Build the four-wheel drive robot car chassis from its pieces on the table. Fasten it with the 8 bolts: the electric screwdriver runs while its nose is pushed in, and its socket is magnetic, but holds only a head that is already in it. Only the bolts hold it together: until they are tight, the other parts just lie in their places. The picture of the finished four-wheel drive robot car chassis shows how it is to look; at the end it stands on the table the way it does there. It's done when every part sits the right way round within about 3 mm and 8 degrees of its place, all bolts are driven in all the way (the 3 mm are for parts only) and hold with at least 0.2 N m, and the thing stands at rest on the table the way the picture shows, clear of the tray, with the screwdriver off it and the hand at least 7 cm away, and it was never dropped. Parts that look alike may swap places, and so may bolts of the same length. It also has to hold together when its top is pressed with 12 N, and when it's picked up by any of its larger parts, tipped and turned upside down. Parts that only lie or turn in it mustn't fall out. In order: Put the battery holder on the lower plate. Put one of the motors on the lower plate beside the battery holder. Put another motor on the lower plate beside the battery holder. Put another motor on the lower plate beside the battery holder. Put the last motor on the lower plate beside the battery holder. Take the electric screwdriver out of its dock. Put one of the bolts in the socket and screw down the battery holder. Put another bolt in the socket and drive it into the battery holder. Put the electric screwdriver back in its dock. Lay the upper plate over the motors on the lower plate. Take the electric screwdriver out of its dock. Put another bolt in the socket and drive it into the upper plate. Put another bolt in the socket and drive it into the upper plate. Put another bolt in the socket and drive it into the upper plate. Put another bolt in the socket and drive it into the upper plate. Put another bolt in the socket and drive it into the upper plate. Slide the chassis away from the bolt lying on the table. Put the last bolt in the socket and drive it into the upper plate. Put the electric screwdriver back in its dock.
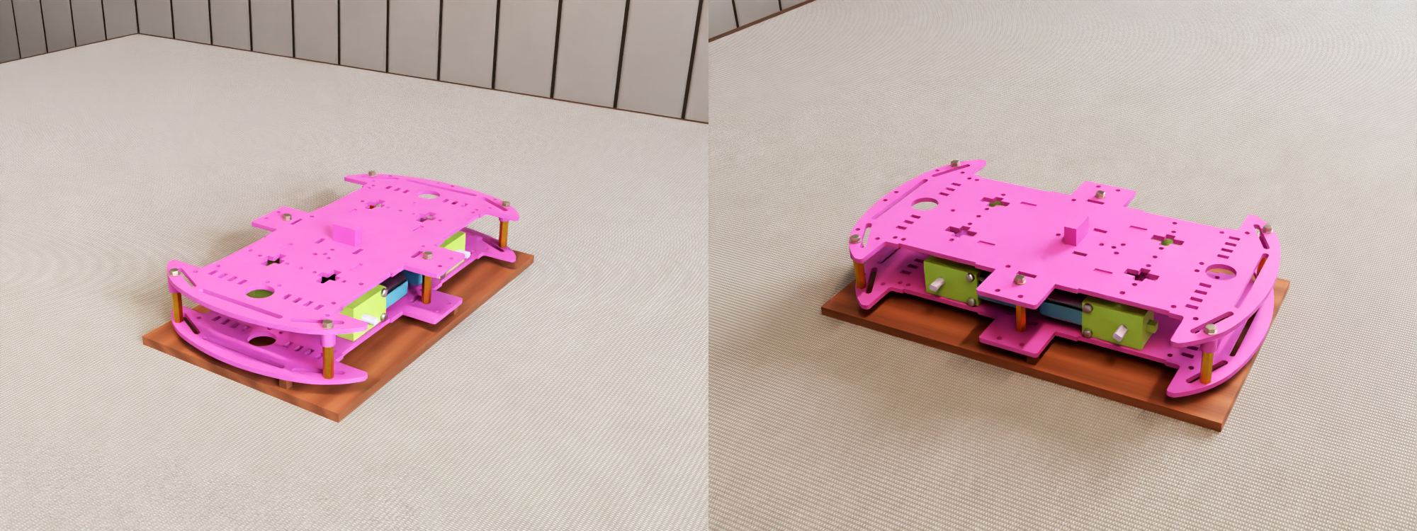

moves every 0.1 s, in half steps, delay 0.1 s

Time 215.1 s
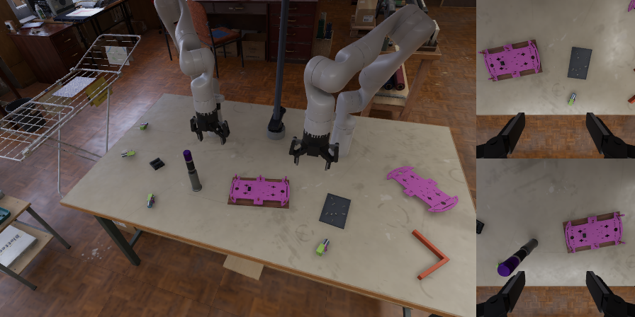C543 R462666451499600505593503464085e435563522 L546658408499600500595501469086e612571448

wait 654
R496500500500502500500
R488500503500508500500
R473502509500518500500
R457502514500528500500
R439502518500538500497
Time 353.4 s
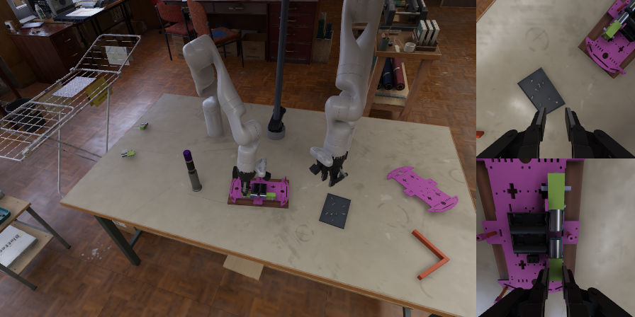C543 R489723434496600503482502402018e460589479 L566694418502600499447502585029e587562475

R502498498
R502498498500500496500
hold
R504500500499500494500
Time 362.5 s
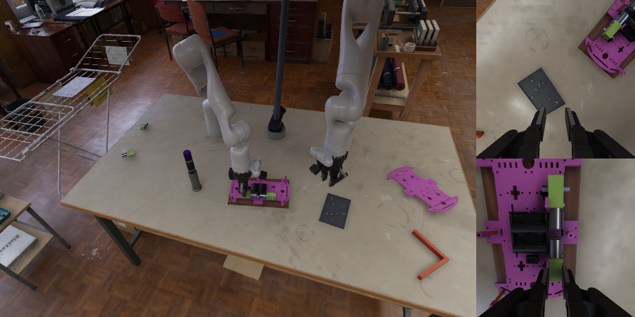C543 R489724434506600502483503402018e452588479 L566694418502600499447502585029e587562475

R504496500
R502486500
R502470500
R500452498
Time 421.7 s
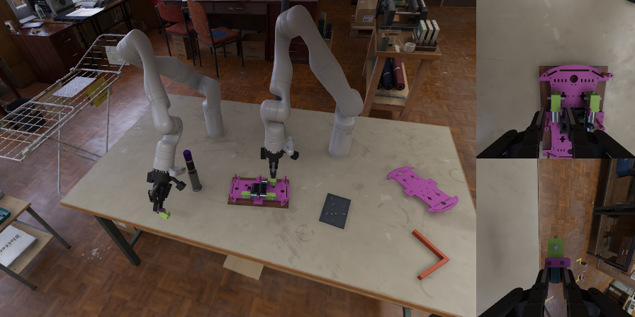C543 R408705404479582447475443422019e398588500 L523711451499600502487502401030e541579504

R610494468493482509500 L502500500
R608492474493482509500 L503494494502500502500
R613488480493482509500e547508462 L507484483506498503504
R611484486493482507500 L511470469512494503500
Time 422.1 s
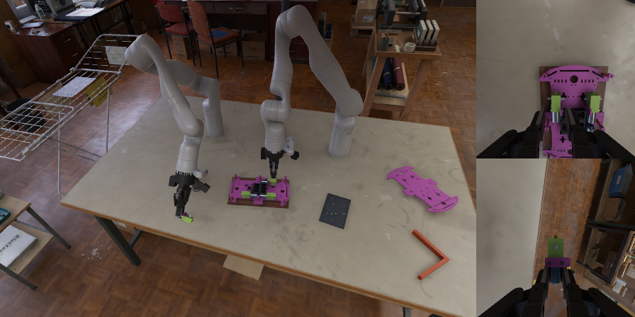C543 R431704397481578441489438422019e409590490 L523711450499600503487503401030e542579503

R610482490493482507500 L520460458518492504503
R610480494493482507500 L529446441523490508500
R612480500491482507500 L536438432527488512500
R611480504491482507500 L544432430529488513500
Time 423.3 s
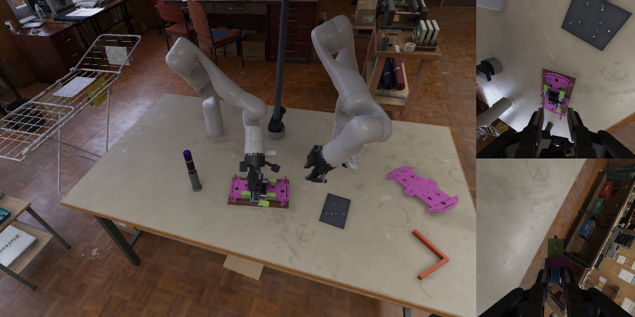C543 R501692401498564423526426437019e447590477 L551676417466585540499542409036e564576456

R602476543490482505500e562504500 L536500495510494517500
R601476547490482503500 L509520509
R597478549490484503500 L497522510502498504500
R591478548490486503500 L491514509
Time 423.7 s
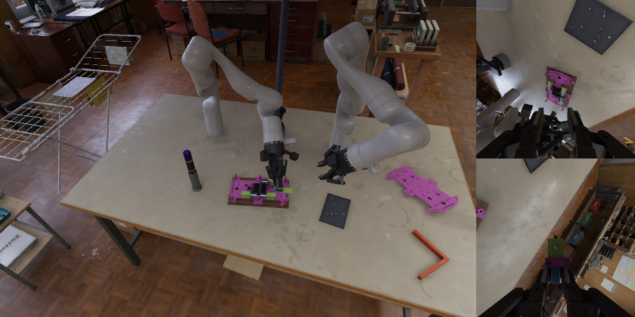C543 R523687409506559420536424447019e460591478 L560674414455578543497547412036e570578447

R574482541492488503500
R551488528494490501500 L500500500
R534492519496492500500
R517498510
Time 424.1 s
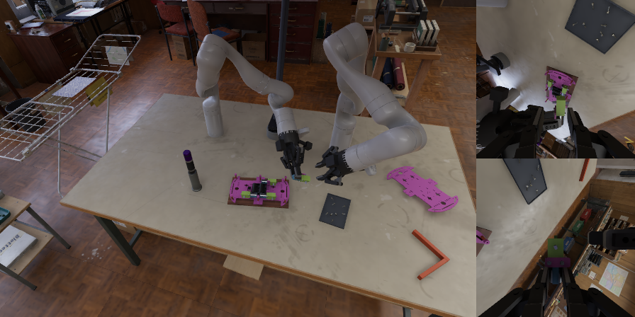C543 R539683418513554417542421455019e471591480 L559675415455578544497548412036e570578447

hold
hold
hold
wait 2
R500498500
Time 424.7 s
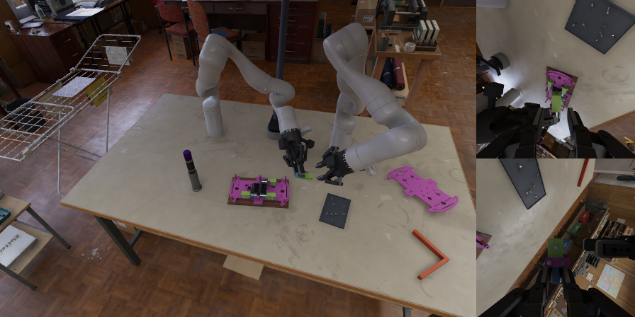C543 R541683419514554417543421456019e472591480 L559675415455578544497548412036e570578447

hold
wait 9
L498504502498500500503
L493512507498500500503
L485522511498500500495
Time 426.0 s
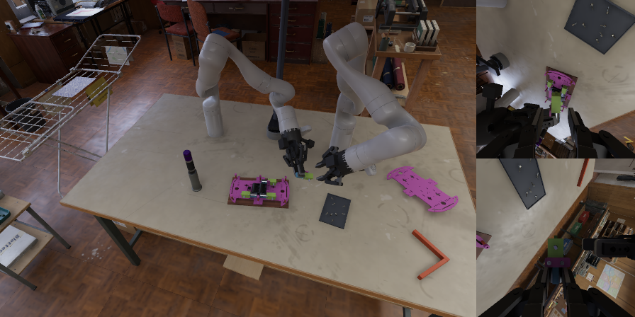C543 R541682419514554417543421456019e472591480 L559676416455578543497547412040e570578447

L481530516498502502500
L480532518496502502493
L483528516
L487518511496500500500
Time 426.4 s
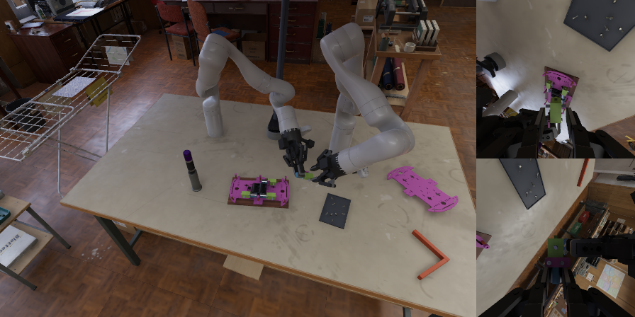C543 R541682419514554417543421456019e472591480 L555682419454578542495546411032e568579448

L494510505
hold
hold
L502500500500500500477
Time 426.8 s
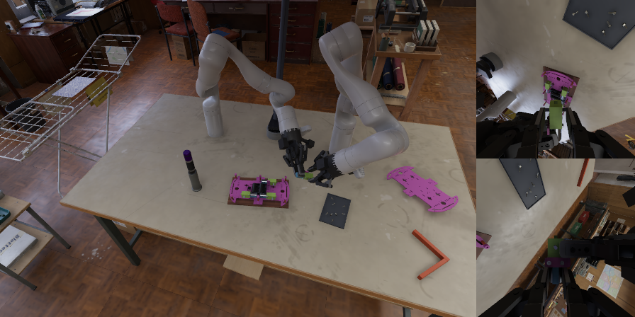C543 R541682419514554417543421456019e472591480 L554684420454579541495544410032e567578449

hold
L500500500
hold
hold
hold
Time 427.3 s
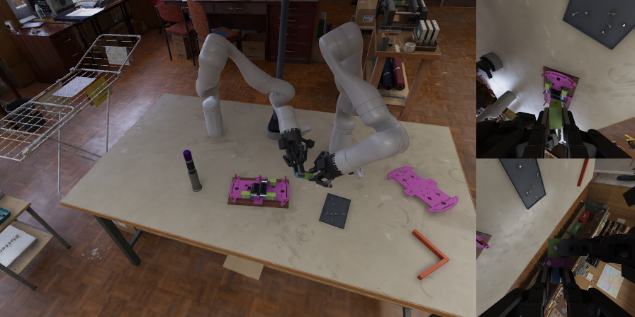C543 R541682419514554417543421456019e472591480 L554684420454579541495544410018e567578449

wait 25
R500500500500500500517
hold
hold
hold
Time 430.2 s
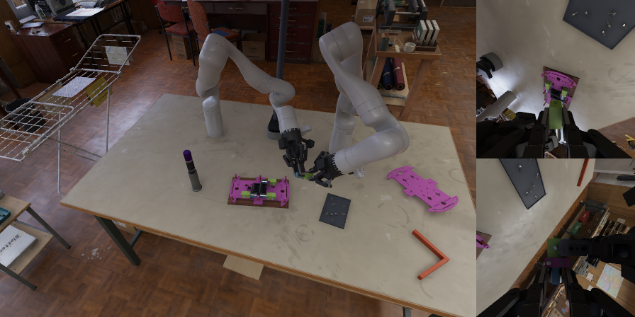C543 R541682419514554417543421456035e472591480 L554684420454579541495544410018e567578449

hold
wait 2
R499496508
R498490518
R497480530
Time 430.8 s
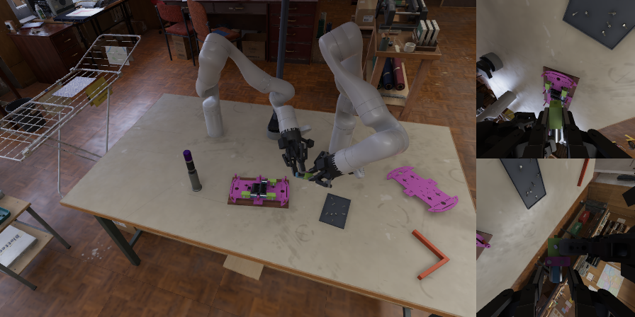C543 R541682420514554417543421456036e472590481 L554684420454579541495544410018e567578449

R491476537500502500504 L502498498
R477468536504508500500e488472527 L505488493
R463466532510518501500 L511478489500502500500
R443460517516528501500e468474521 L505474488492514505500
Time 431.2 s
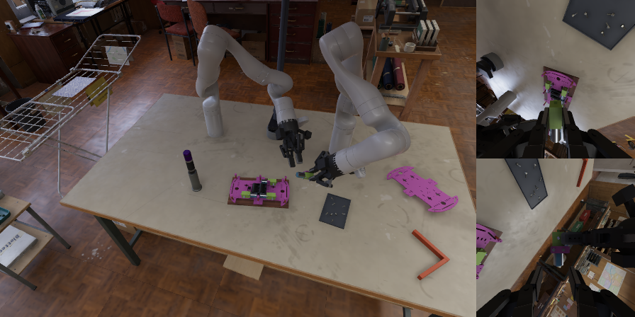C543 R538676428511555418541422453040e471585485 L554683419454579541495544410018e567578449

R431460510520536500500 L491476491485530507500
R420462505522540498500 L470494499479544510500
R423462511522542496504e466478523 L455510510475554512500
R417464514524544496500 L445522517473560514500
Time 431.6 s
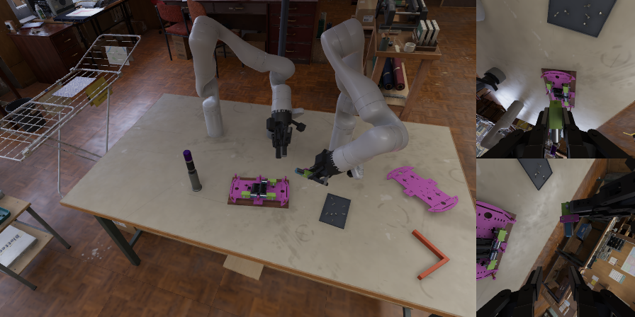C543 R523669431492566425526429435044e464579491 L551680417459581542471533410018e568577451

R417466518524544494503 L447520519471560517500
R413474518523546492500 L448520521471560517500e480494528
R409484520523546490500 L448520521471560515500
R405494521523548488500e452494506 L450520523473560514500
